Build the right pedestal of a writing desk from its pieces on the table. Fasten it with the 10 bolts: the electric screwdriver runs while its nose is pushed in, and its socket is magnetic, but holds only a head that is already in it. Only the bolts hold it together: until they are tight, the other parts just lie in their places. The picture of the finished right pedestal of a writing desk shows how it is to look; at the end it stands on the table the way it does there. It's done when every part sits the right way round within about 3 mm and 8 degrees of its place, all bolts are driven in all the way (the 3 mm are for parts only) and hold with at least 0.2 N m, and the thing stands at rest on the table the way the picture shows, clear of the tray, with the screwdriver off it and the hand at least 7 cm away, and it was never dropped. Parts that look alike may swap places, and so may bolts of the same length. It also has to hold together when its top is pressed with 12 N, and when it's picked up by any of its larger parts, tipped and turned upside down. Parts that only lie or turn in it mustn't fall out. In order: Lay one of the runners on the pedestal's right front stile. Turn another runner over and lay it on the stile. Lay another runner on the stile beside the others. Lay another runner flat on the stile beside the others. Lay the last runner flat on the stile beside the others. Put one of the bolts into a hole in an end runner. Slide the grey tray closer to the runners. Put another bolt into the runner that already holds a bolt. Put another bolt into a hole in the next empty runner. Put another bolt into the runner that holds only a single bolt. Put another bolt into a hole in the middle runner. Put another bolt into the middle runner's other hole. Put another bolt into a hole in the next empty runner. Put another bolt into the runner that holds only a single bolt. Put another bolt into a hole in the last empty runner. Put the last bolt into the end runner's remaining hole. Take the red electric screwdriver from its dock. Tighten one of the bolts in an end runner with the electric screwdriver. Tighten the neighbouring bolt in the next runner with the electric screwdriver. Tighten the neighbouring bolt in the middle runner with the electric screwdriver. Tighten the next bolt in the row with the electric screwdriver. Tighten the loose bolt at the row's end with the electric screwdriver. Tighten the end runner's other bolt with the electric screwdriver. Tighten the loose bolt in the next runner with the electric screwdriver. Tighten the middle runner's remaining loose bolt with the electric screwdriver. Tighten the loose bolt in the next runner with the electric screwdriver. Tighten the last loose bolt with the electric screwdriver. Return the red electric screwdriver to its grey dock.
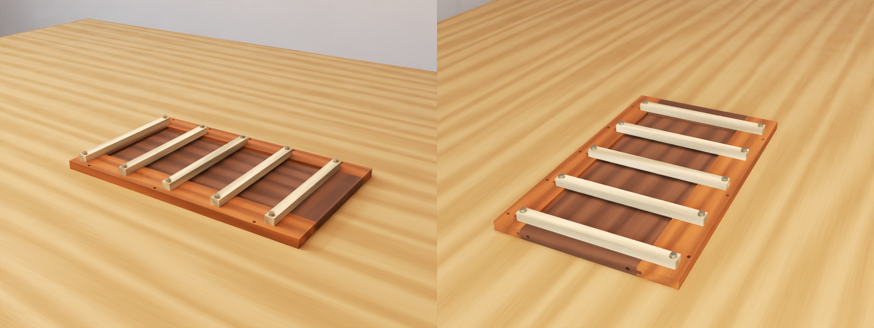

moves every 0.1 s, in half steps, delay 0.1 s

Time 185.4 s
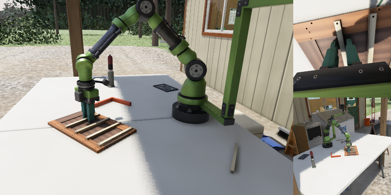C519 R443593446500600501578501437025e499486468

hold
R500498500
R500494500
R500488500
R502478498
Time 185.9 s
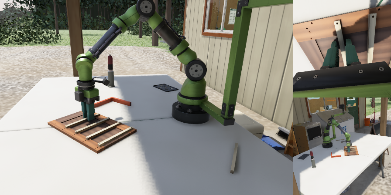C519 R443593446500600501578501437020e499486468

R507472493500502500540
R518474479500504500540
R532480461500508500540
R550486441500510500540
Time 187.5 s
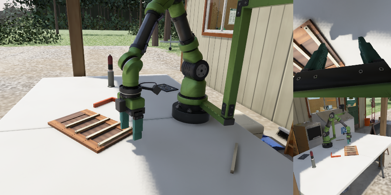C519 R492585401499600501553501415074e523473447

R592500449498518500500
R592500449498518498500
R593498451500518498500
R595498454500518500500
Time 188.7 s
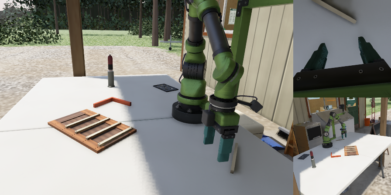C519 R554584377499600501516502401074e541473431

R530500494498504498500
R513500496
hold
R500500500500500500500
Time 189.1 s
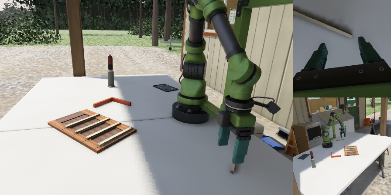C519 R561584375500600501512501401074e542474429

hold
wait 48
R500500500500498500500
R500502500500496500460
R500504498500482500460
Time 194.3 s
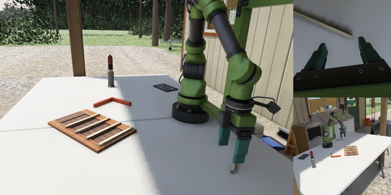C519 R561584375500600501513501401074e542474429

R501508494500464500460
R502512488500444500500
R503516484500430500500
R503518482500422500460
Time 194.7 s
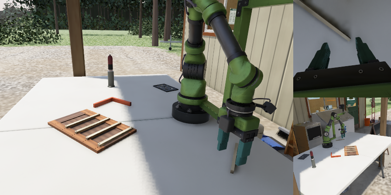C519 R562586373500600501543501410055e540476427

R502520482500420500500
R501518486500430500500
R502516488500446500500e479518482
R502514492500466500500
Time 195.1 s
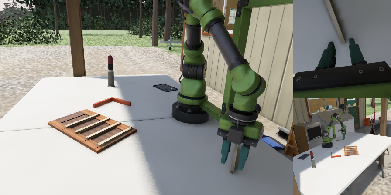C519 R562590370499600501583501445028e536480421

R501510496500484500500
R500506500
R500502500
hold
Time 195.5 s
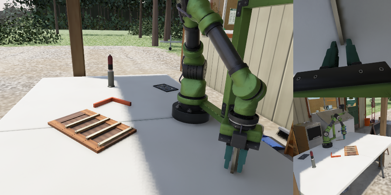C519 R562592369499600501589501455022e534483419

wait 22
R500504500
R500510500498500500500
R500512500
R502512500498498500478
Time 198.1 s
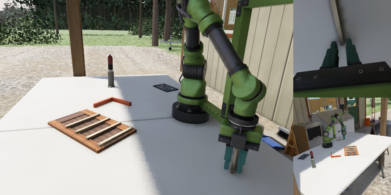C519 R562593369499600500589501455022e534483419

R502510502
hold
R500500500
hold
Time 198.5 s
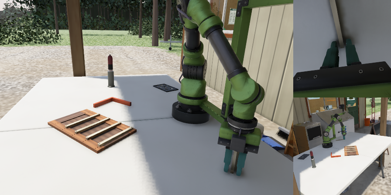C519 R562595370499600500590500455014e534483418

hold
hold
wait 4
Re522492502
hold
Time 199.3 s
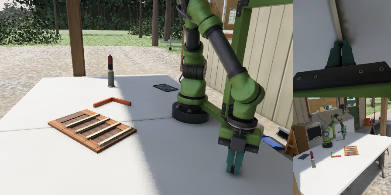C519 R562595369500600500589500455008e534483418

hold
hold
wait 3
R500498500
R500494500
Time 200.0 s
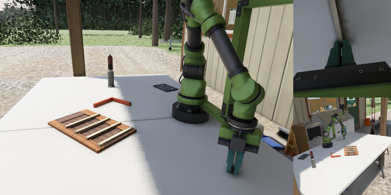C519 R562595369500600500589500455008e537482418

R498488500
R496478499
R484472497502502502500
R462470495505502505500
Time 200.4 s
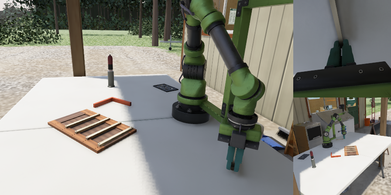C519 R562591369499600500589500455008e537481420

R441476490509502508500
R420482484510504512500
R403488483509504514500
R393490483511504514500
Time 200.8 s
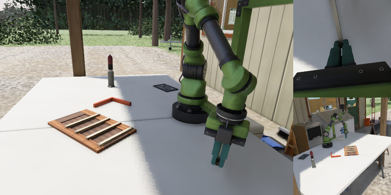C519 R548587367492600506588509453008e535480422

R391492483511504514500
R393492483511504516500
R393494487509504516500
R393496493509504514500
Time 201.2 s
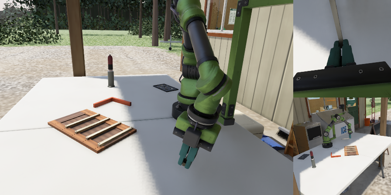C519 R525585363482597514585522452008e530484419

R392498501509504514500
R392500509509502514500
R393500516509502516500
R396500518509504514500
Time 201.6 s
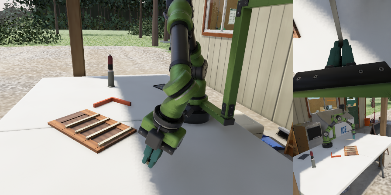C519 R501584364473594522581534452008e526488417

R398498521507504514500
R395498526507502514500
R392496530507502514500
R395498534507504514500e467518504
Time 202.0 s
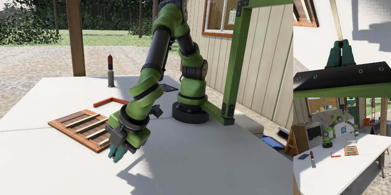C519 R479584369465589528576545453008e521491416

R399498537507504514500
R402500542508502512500
R403502548507502514500
R404504554507502514500
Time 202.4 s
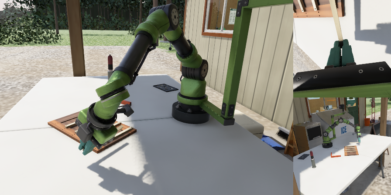C519 R457584378457584534570554454008e514495416

R408504561506502513500
R417504569506502511500
R422502574508502512500
R426502577508502512500
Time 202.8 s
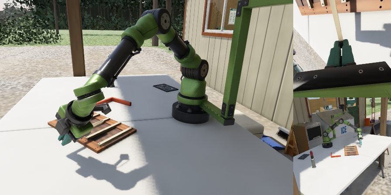C519 R438585391451578539564563456008e508498419

R429502580506502511500
R431502580506502511500
R431502580506502511500
R433502583508502512500
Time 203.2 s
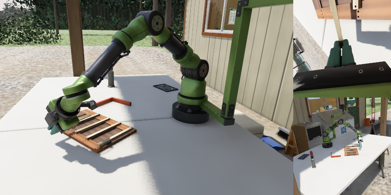C519 R422585408445571543558570458008e504499423

R435502581507502514500e473512525
R440506576506502513500
R448510565504500509500
R462514549505500507500
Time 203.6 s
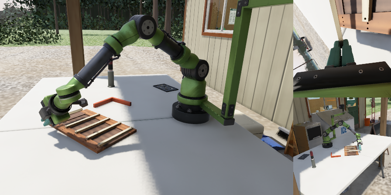C519 R409586425440564548550577461008e498502428

R475514532
R487514514
R495510503500500502500
R500506500
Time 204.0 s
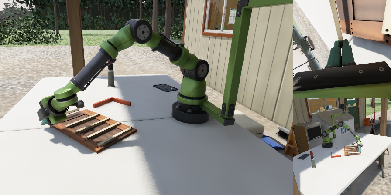C519 R404589431438562549549579462008e495505430

hold
hold
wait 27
R502502500500502498500
R502504500
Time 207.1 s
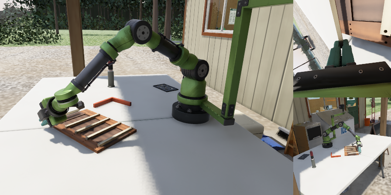C519 R404590431438562549548579462008e494505429

R502508500
R500508500
R500508500
R500508500
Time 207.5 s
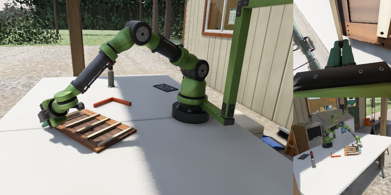C519 R404591431439562549548578461008e494506429

R500510500
R500508500
R500500500
hold
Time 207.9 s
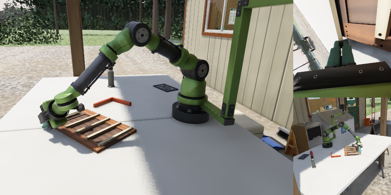C519 R404592431439561550548579462008e494507429

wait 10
R500500500500500500515
R500500500500500500506
hold
hold
